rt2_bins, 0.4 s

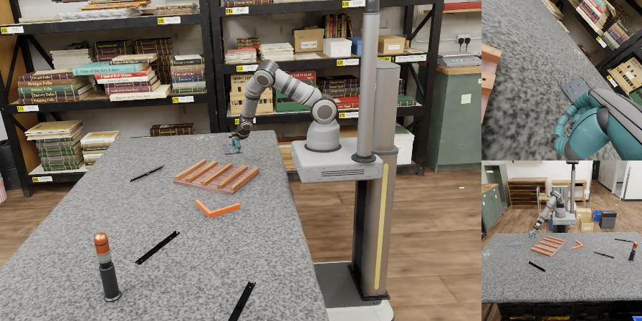R 420 -318 50, 6 2 -100, 33 -95 0, 0, tips 15 34 90, 16 44 91, 5 36 58. Base. Camera 391 1571 743, 0 -93 -36, -100 2 -6

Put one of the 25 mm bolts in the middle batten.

0 128 127 108 129 126 129 255 128 128 128 128 128 128 128 128 128 128 128 128
